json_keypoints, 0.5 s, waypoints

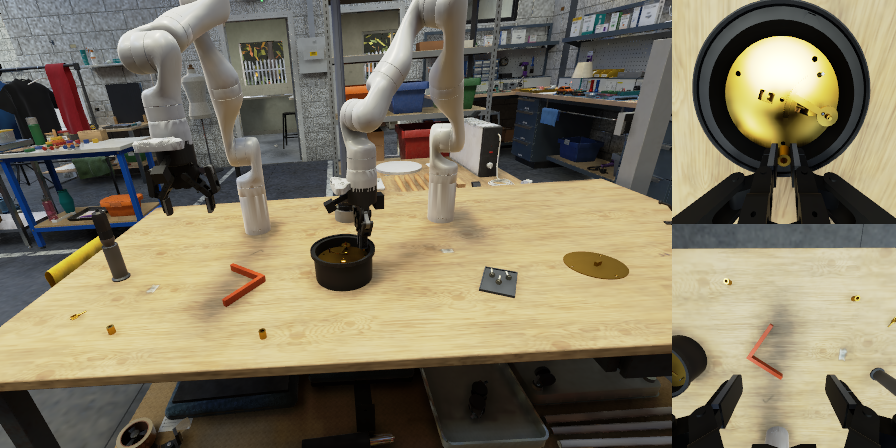R 489 -359 251, 0 0 -100, 0 -100 0, 85. L 391 26 103, 0 -2 -100, -99 -16 0, 13. Camera 1205 -26 501, -92 -2 -40, 1 100 -7
{"right": {"points": [488.1, -359.6, 370.8, 488.7, -306.5, 251.0, 488.4, -411.8, 250.6]}, "left": {"points": [390.8, 28.5, 223.1, 374.2, 23.1, 103.2, 407.2, 28.4, 103.0]}}

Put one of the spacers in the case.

{"right": {"points": [488.4, -359.7, 370.8, 488.5, -306.5, 251.0, 488.6, -411.8, 250.6]}, "left": {"points": [390.8, 27.7, 212.4, 382.0, 24.8, 92.4, 401.7, 28.1, 92.5]}}
